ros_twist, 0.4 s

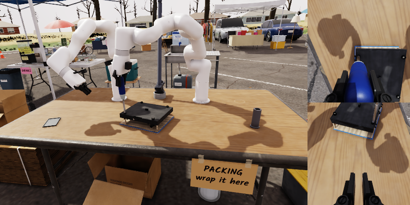R 421 -391 188, -1 71 -71, 100 1 -1, 12. L 479 -135 264, -5 -18 -98, -95 30 0, 36. Camera 1441 247 524, -91 -19 -36, -19 98 -5

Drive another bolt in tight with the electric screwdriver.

right_twist: {linear: {x: 0.000, y: 0.000, z: 0.000}, angular: {x: 0.00, y: 0.00, z: 0.00}}
right_gripper: {position: 0.012}
left_twist: {linear: {x: 0.004, y: 0.013, z: -0.002}, angular: {x: -0.06, y: 0.02, z: 0.00}}
left_gripper: {position: 0.000}
